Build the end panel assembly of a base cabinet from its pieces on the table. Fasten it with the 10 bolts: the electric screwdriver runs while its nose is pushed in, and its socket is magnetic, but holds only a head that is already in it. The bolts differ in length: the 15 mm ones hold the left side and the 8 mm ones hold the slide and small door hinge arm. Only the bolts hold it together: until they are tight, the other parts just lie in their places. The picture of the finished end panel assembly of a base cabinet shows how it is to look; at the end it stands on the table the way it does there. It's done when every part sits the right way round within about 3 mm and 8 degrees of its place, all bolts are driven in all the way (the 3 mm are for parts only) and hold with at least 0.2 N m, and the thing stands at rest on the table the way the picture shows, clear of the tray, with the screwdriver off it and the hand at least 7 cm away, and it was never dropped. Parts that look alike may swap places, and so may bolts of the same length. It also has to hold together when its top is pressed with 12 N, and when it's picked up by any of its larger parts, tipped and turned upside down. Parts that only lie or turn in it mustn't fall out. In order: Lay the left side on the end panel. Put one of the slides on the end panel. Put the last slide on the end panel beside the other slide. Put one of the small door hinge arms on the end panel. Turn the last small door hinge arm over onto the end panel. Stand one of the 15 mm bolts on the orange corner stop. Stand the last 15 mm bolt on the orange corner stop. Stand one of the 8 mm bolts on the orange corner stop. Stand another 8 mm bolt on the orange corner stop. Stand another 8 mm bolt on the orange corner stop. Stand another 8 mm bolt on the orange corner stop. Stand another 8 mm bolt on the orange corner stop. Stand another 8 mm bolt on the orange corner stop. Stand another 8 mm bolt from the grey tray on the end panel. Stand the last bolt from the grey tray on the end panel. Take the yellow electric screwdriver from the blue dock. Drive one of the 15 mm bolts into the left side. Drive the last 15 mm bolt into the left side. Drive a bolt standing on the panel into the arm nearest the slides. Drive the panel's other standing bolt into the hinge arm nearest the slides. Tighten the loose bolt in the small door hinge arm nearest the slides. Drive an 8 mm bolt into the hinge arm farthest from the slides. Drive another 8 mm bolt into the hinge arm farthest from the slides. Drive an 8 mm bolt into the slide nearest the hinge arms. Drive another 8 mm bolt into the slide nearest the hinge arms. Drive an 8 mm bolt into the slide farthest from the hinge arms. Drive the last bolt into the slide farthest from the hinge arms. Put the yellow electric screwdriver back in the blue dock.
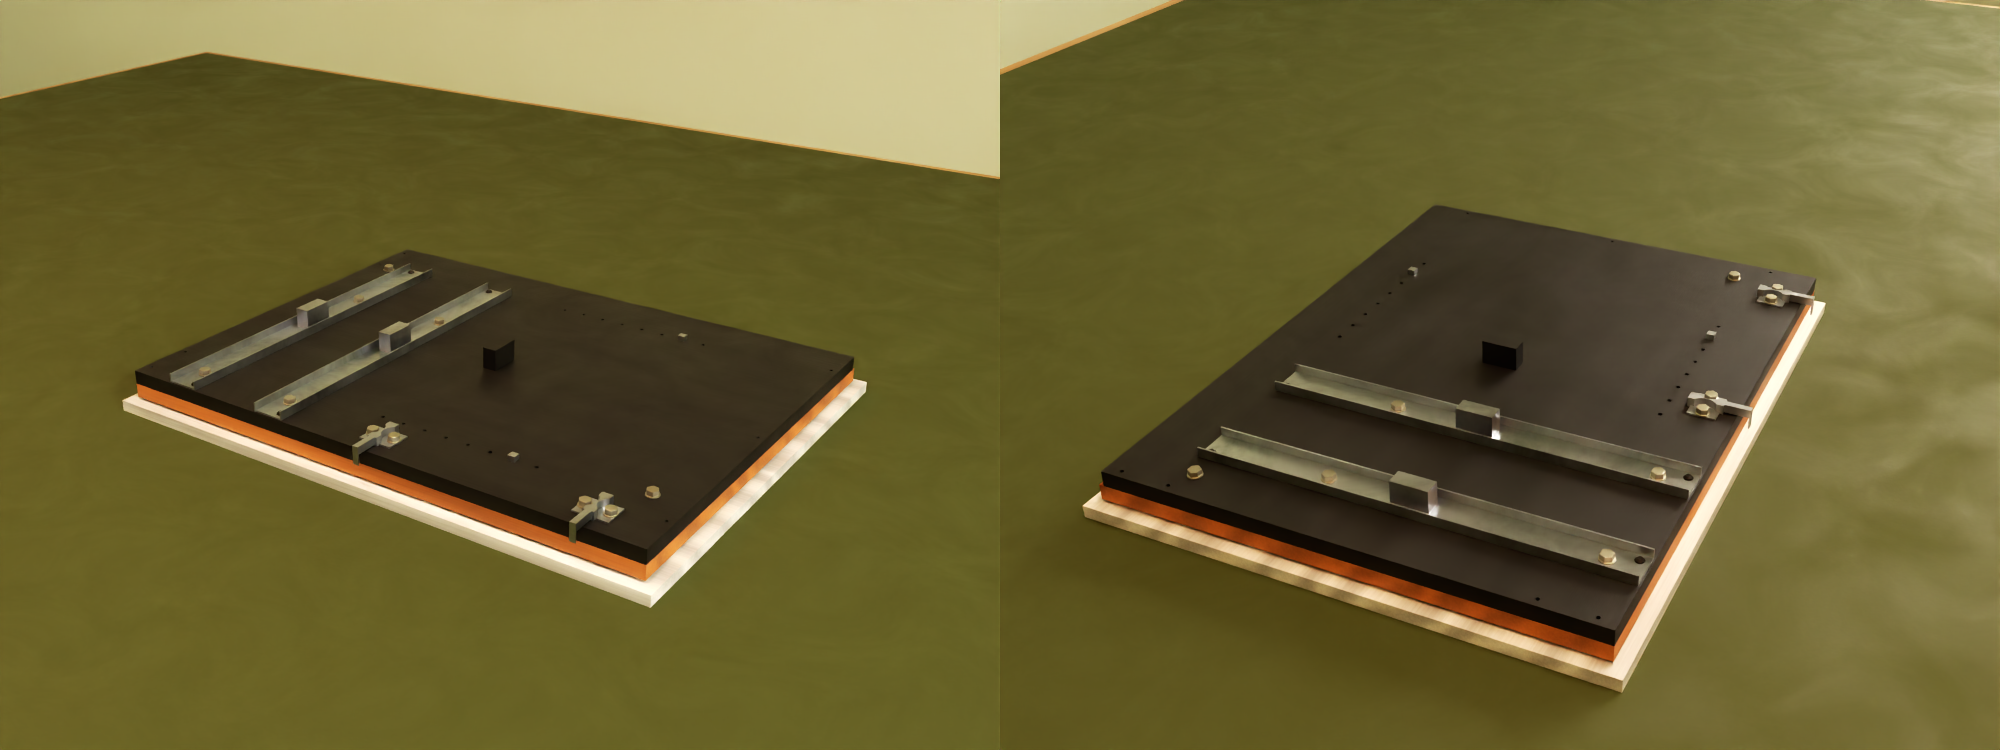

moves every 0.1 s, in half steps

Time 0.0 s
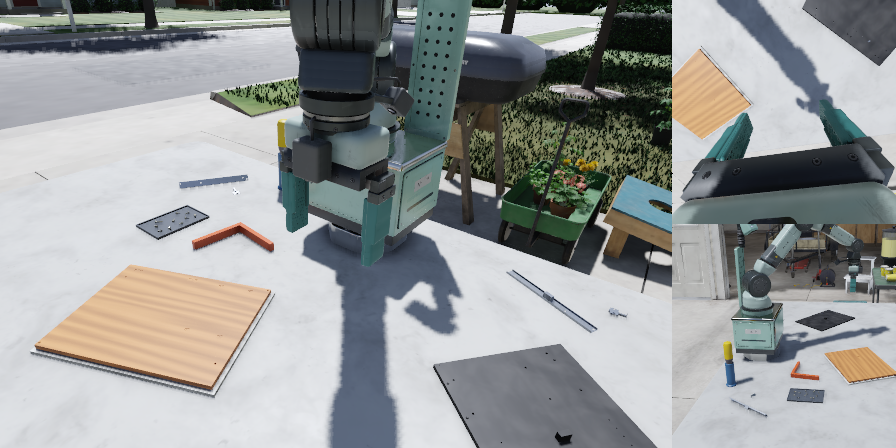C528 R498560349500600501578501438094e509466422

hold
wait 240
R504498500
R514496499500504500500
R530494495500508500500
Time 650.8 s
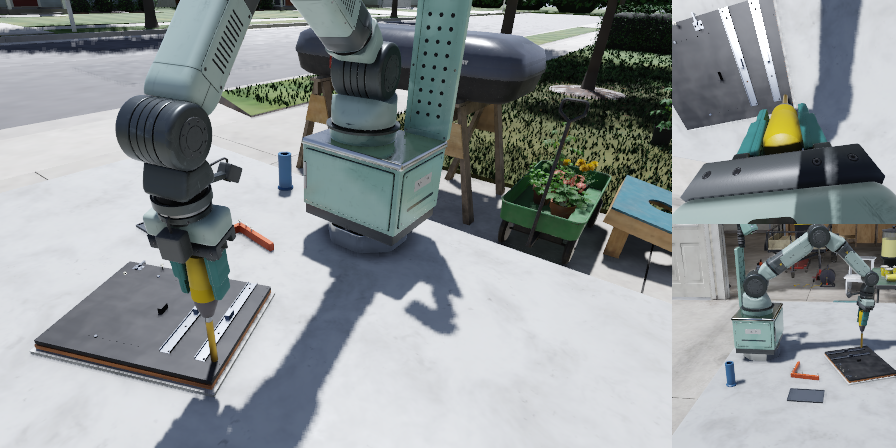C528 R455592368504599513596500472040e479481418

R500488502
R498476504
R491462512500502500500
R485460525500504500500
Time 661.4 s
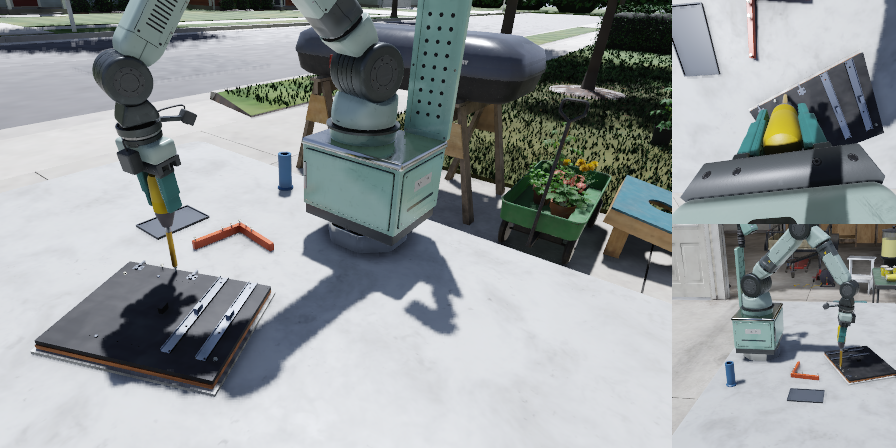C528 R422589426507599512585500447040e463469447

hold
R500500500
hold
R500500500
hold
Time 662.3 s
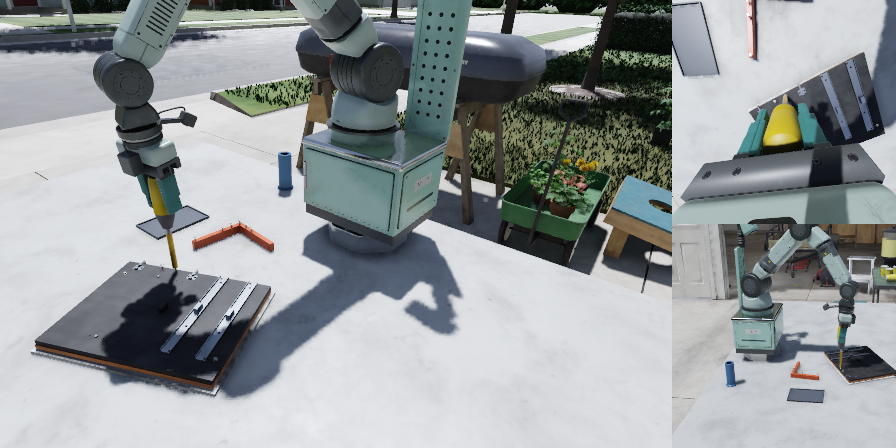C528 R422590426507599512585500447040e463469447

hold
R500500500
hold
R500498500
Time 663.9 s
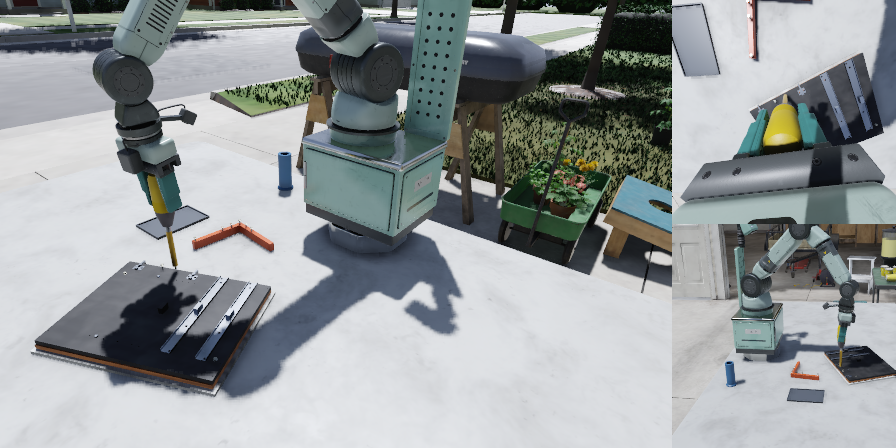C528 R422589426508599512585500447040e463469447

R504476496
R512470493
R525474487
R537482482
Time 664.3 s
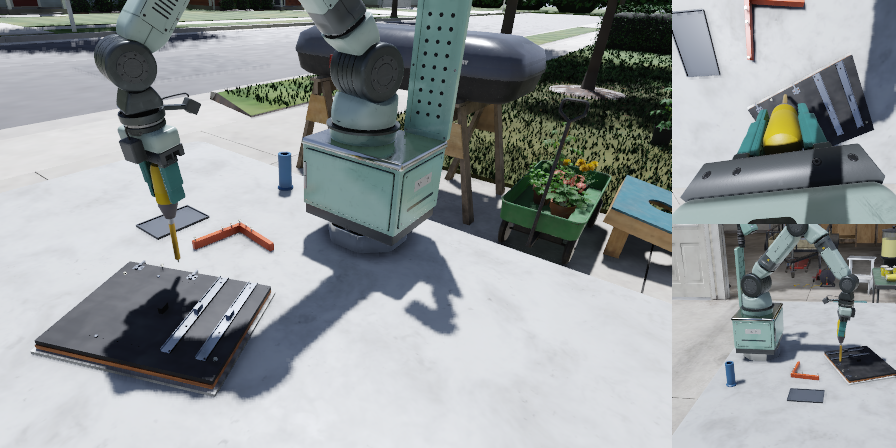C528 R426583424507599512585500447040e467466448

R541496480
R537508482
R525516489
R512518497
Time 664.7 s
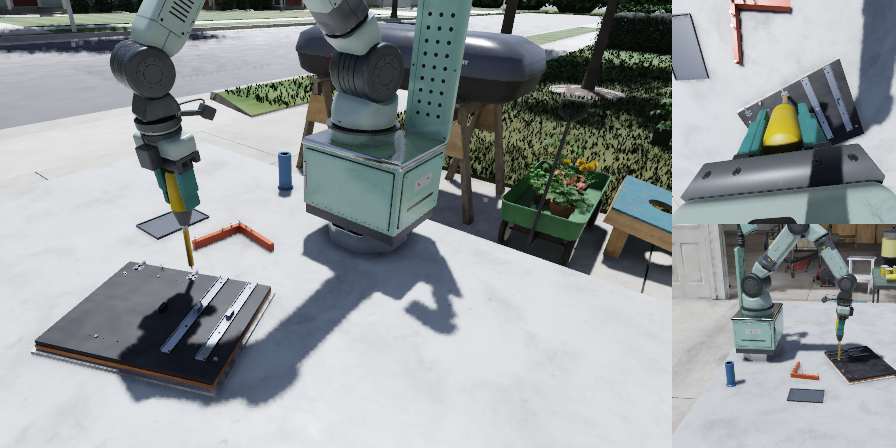C528 R432585421507599512585500447040e470465446

R504516500
R502512498
hold
R500500500
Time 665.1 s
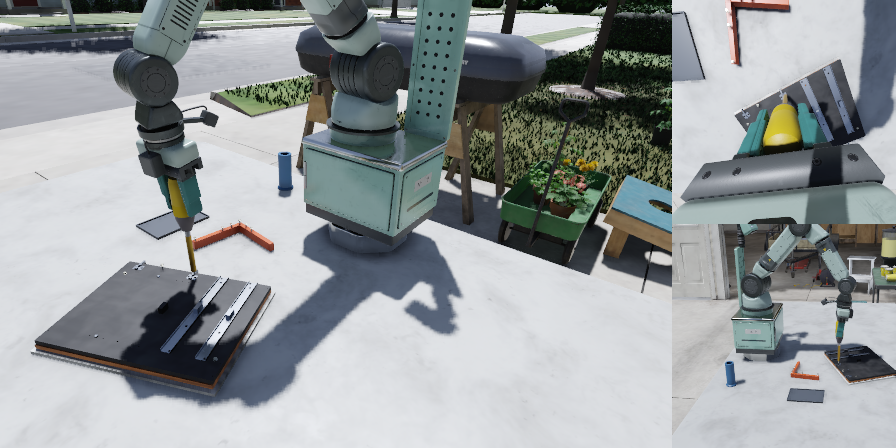C528 R433588421507599512585500447040e469466445

hold
hold
hold
hold
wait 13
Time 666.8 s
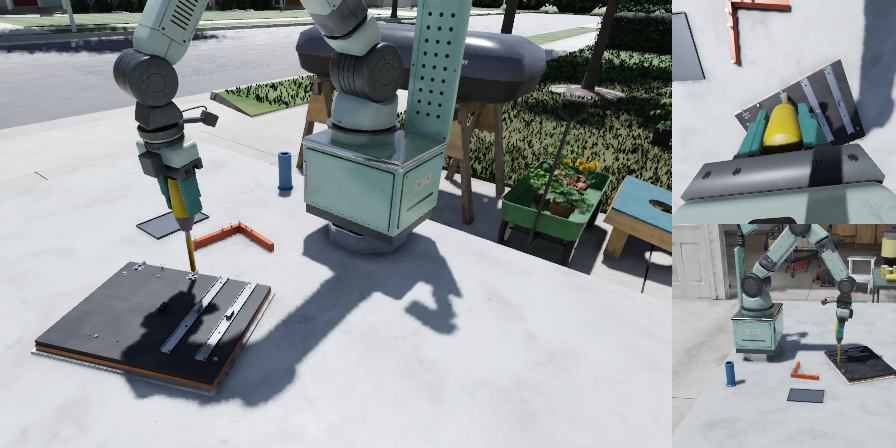C528 R433588421507599512585500447040e469466445

hold
hold
hold
hold
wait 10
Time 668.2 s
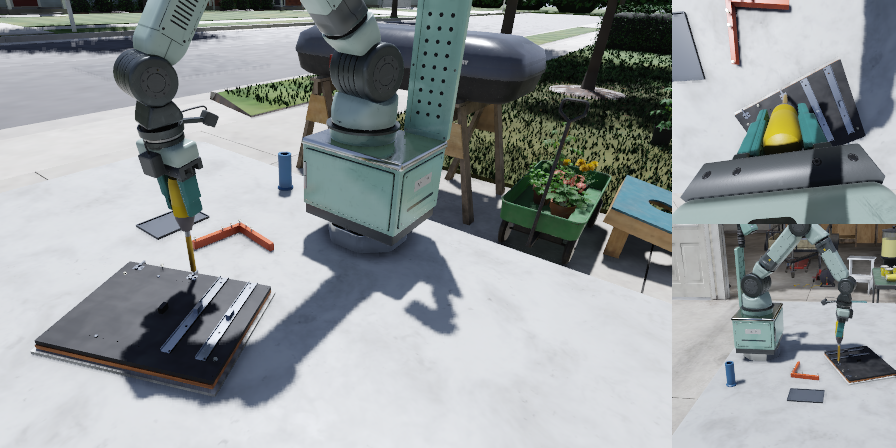C528 R433588421507599512585500447040e469466445

hold
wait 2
R500500500
R500506500
R502506500
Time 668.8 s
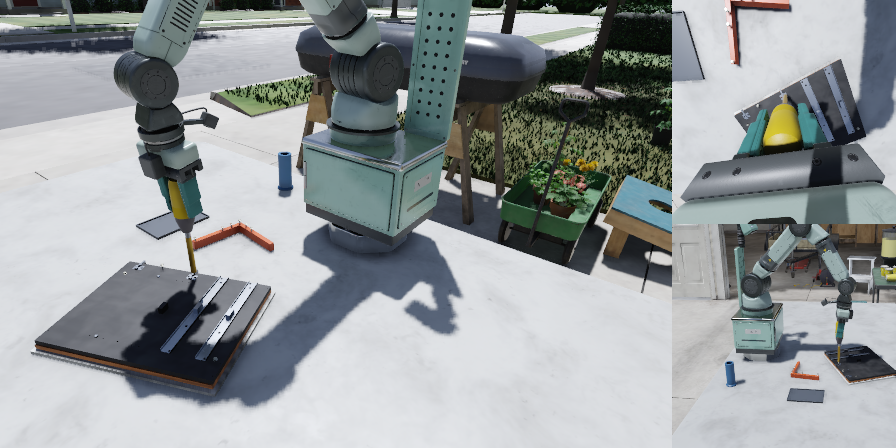C528 R433589421507599512585500447040e469466445

hold
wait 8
R500500500
R500504500
R500506500
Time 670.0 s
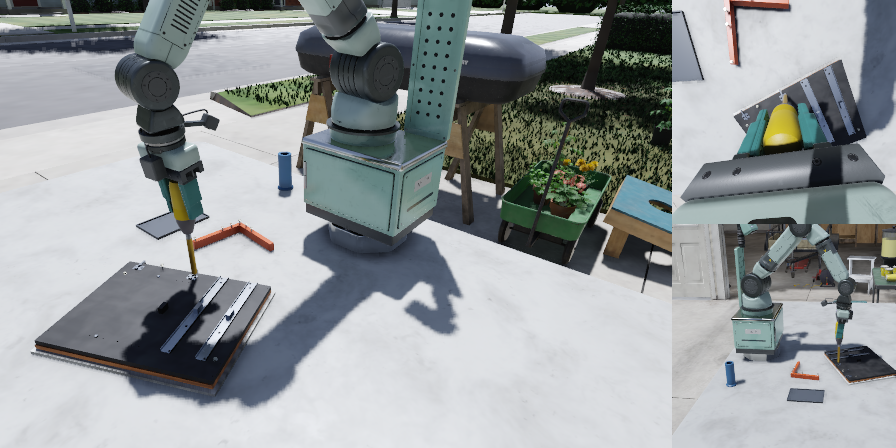C528 R433589421507599512585500447040e469467444

R500508500
R500508500
R500506500
R500506500
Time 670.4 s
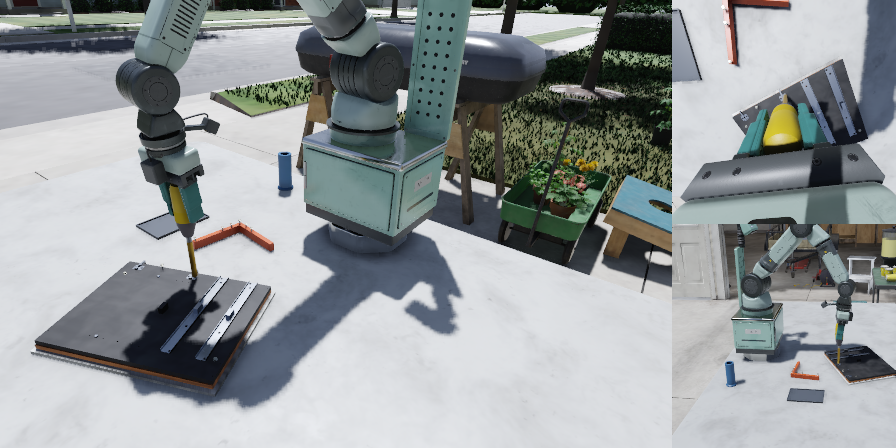C528 R433591421508599512585500447040e468468444

R500508500
R500508500
hold
hold
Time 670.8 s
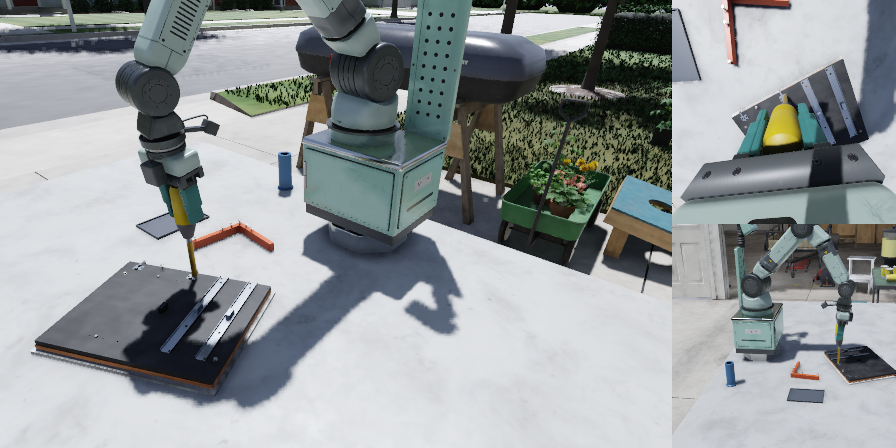C528 R433592421508599512585500447040e467468443

hold
hold
hold
hold
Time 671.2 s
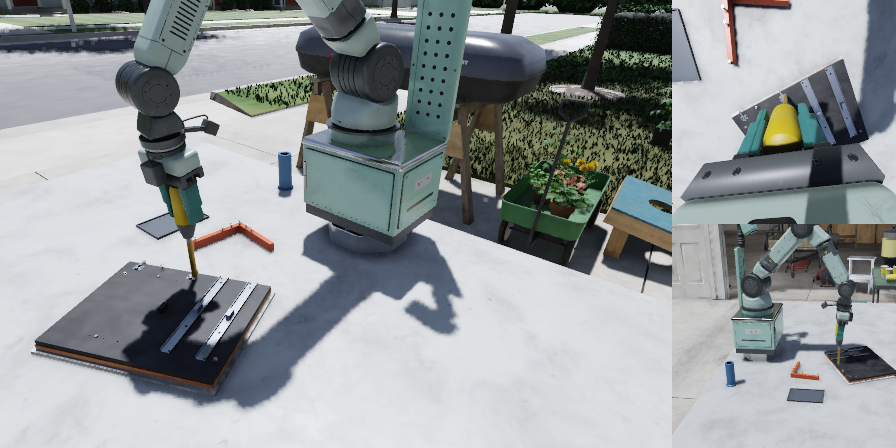C528 R433592421508599512585500447040e467468443

hold
hold
hold
hold
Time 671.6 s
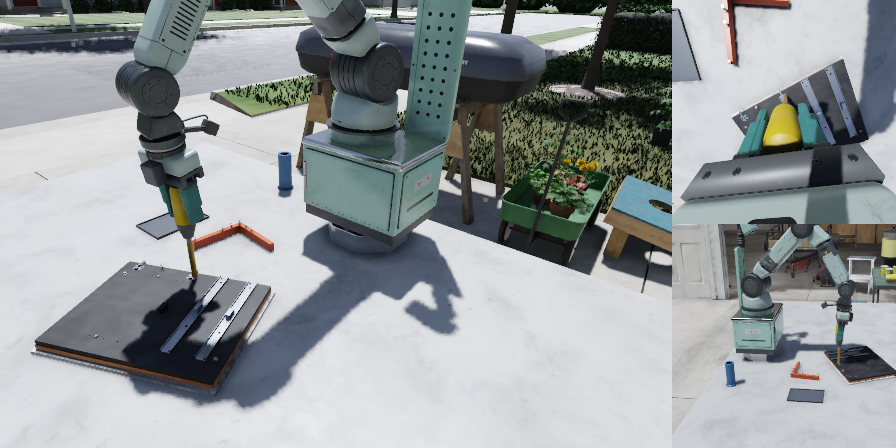C528 R433592421508599512585500447040e467468443

hold
hold
hold
hold
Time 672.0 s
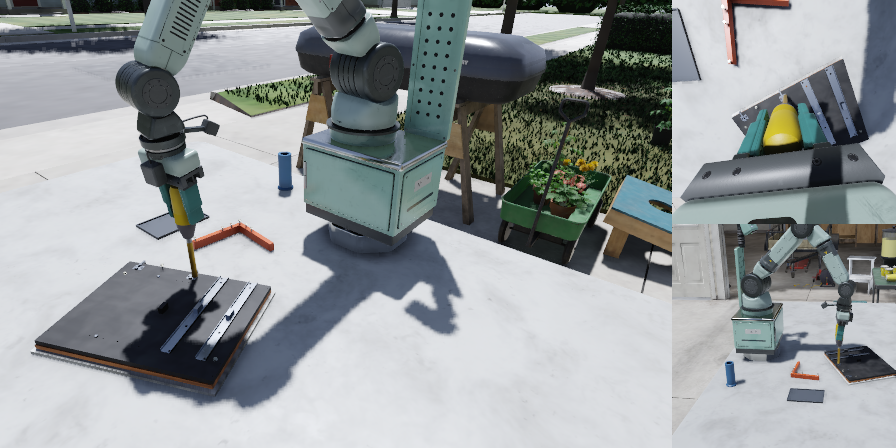C528 R433592421508599512585500447040e467468443

hold
R500502502
R500498502
R500496502
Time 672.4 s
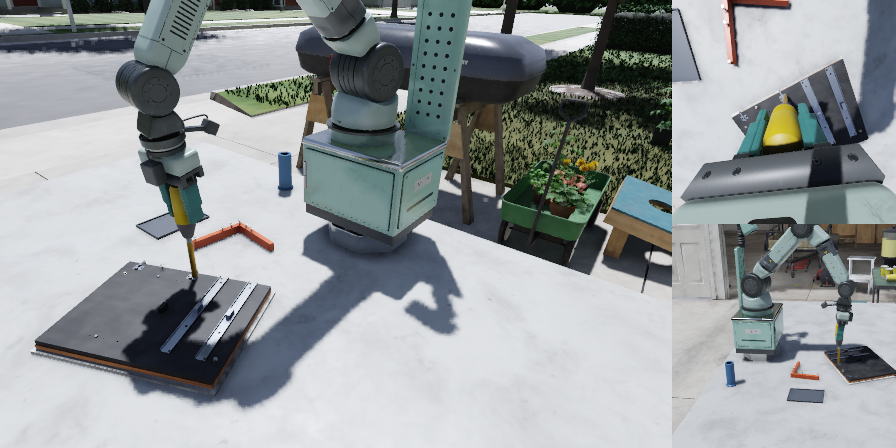C528 R433591421508599512585500447040e467468444

R502496500
R502494500
R500490498
R496486498
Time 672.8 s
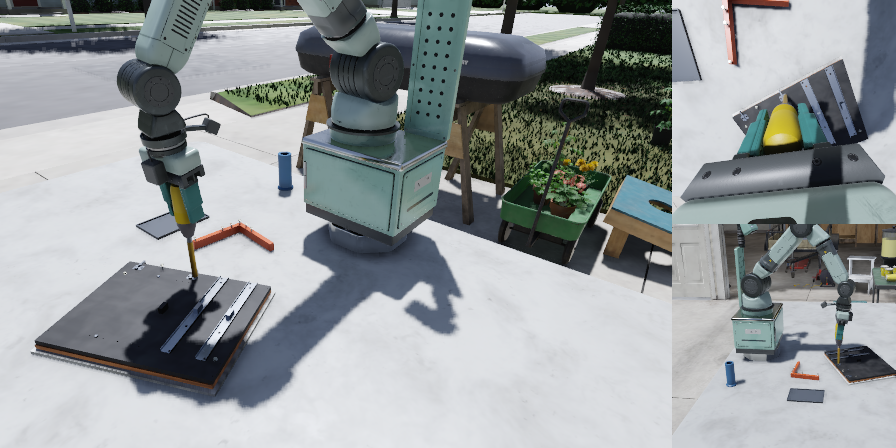C528 R433591421507599512585500447040e468467444

R494484494
R492484492
R494488494
R496494498
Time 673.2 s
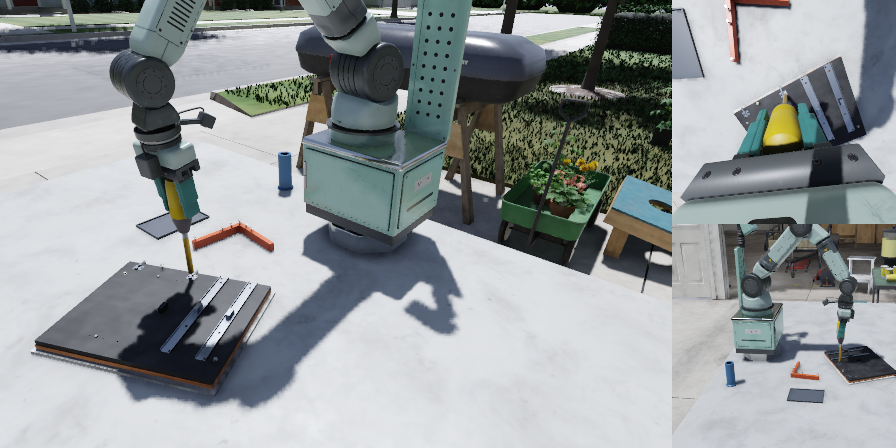C528 R432588419507599512585500447040e469467444

hold
hold
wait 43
R500496500
R502494500
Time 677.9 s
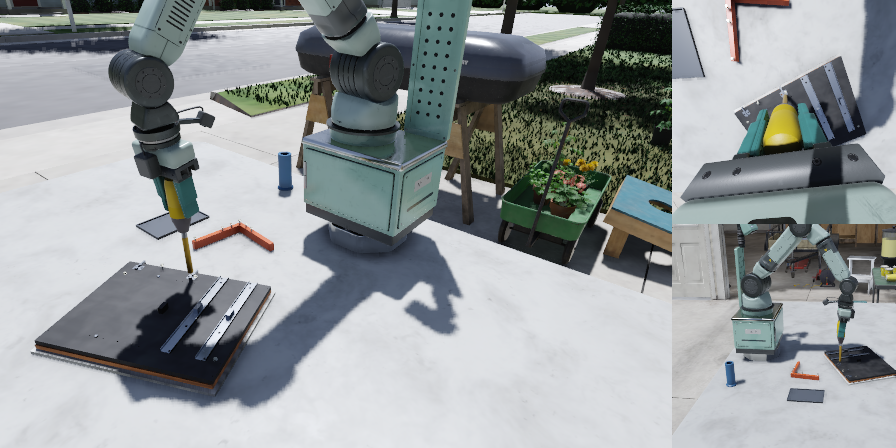C528 R432588419507599512585500447040e469467444

R502490500
R500486502
R490484506500504500500
R478486509500510500500
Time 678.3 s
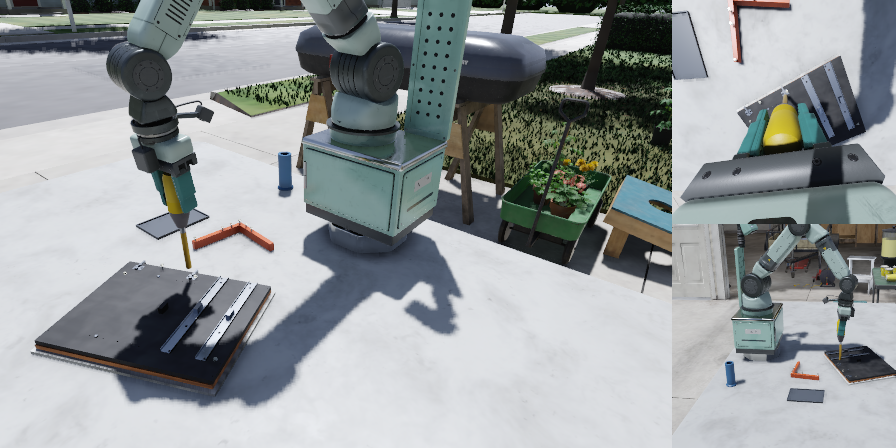C528 R430585420508599512584500446040e469466445

R461488516500518500500
R445490522500526500500
R437496523500528500500
R437500525500526500500
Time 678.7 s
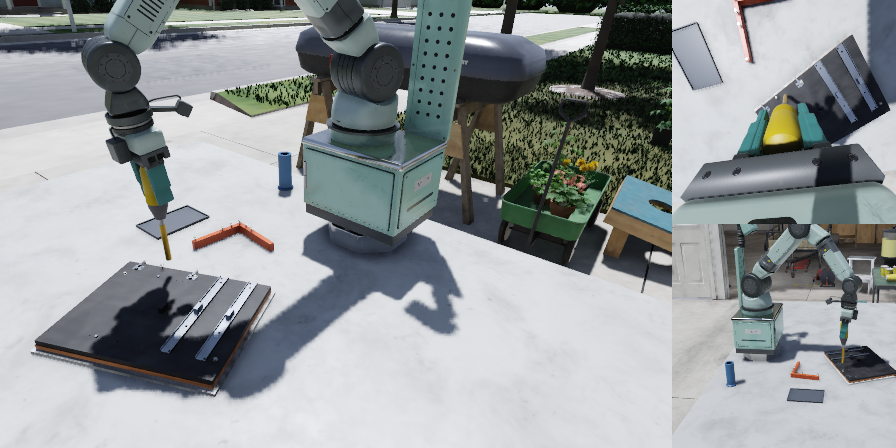C528 R420584424510599511574500433040e465468447

R453504518500518500500
R472504509500512500500
R488504501
hold
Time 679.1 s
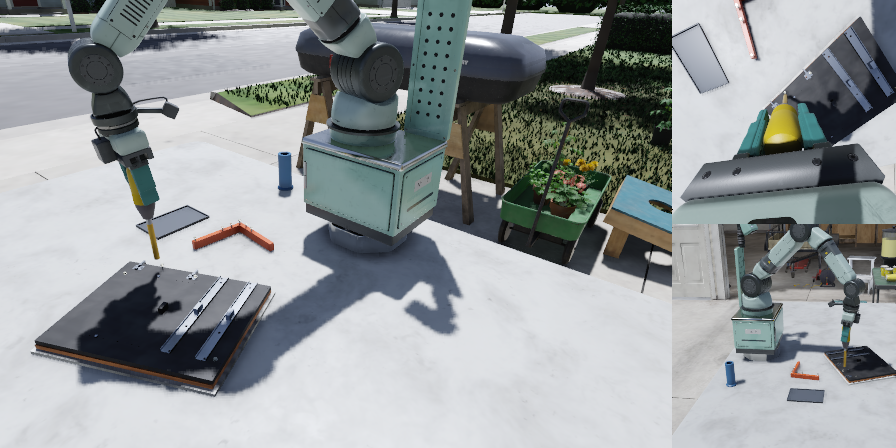C528 R413585427511599510567500426040e460471448

hold
hold
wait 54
R502506502
R508516506
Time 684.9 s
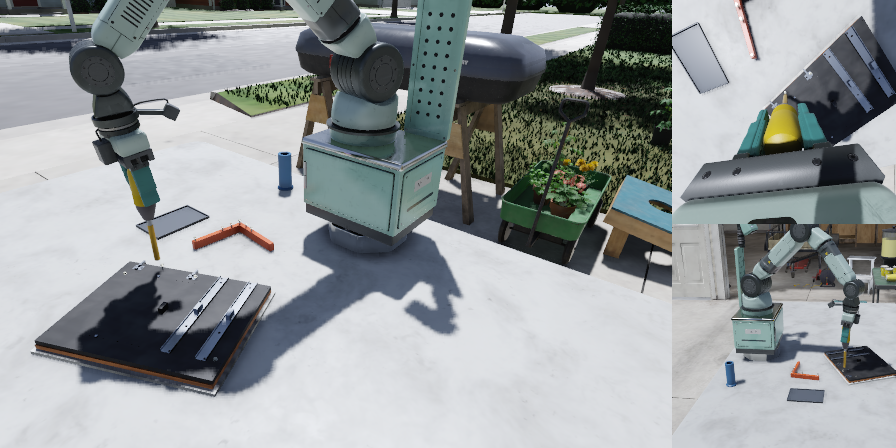C528 R414586427511599510567500426040e460471448

R510518508
hold
R500500500
hold
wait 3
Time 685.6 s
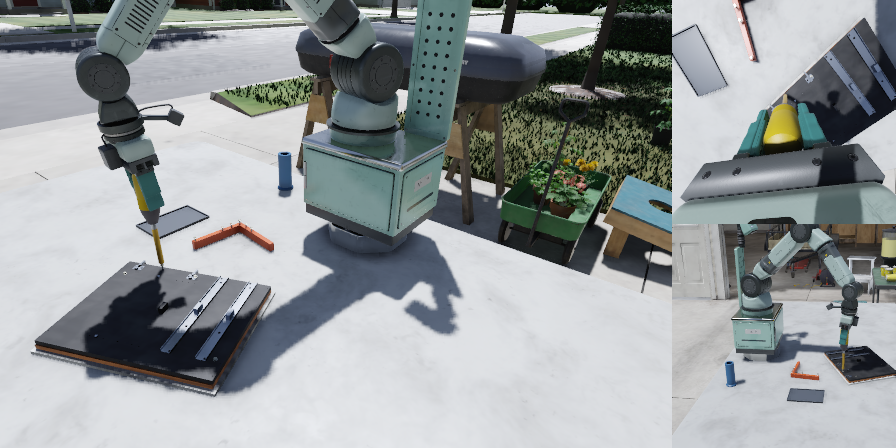C528 R415588428511599510567500426040e460472448

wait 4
R500500500
hold
R500500500
R500500500
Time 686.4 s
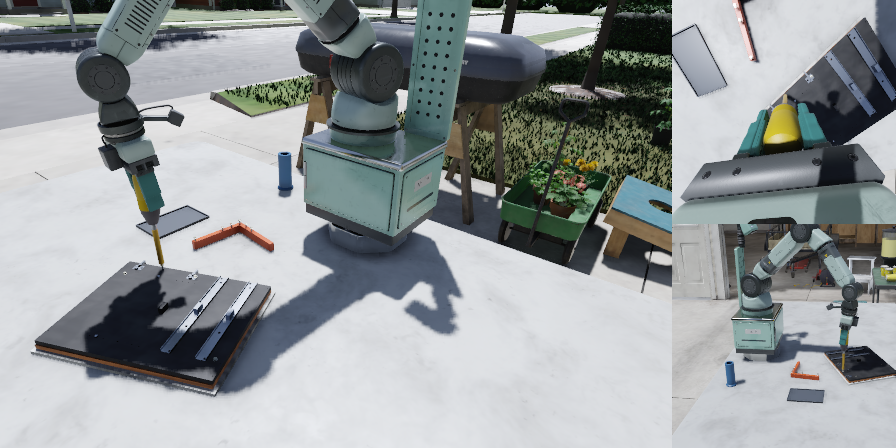C528 R415589428511599510567500426040e460472448

hold
R500500500
hold
R500500500
hold
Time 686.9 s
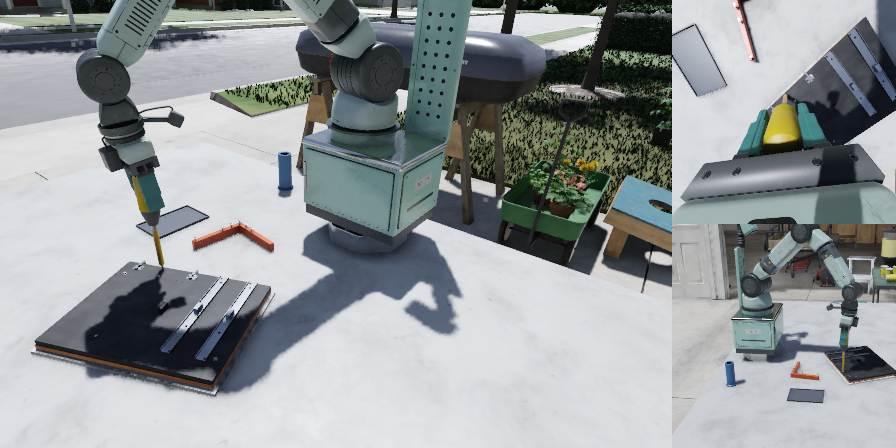C528 R415589428511599510567500426040e459472448

R500500500
hold
R500500500
R500500500
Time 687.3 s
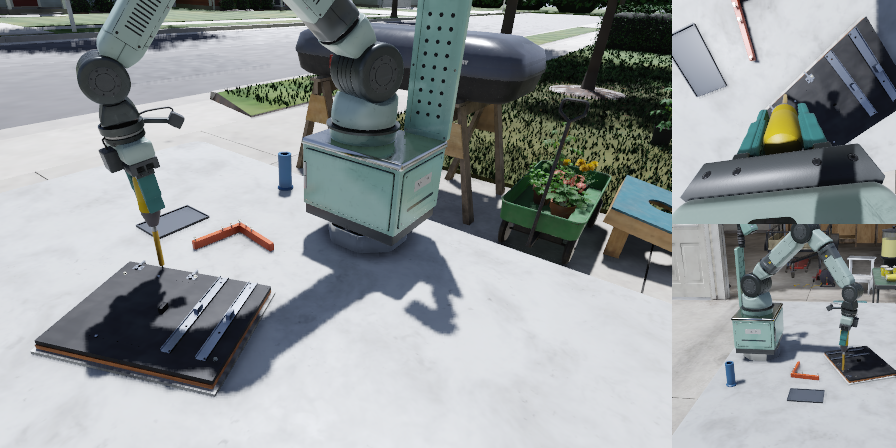C528 R415590428511599510567500426040e459472447

R500500500
R500500500
hold
R500498500
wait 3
